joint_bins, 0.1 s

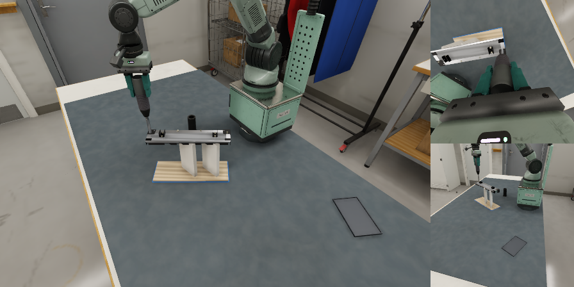R joints -19 33 -30 83 17 68 110, 528 -29 1119, 0 0 -100, 84 -54 -1, 37. Camera 703 676 1482, -42 -64 -65, -84 55 0

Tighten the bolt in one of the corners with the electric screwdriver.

128 128 128 128 128 128 128 74
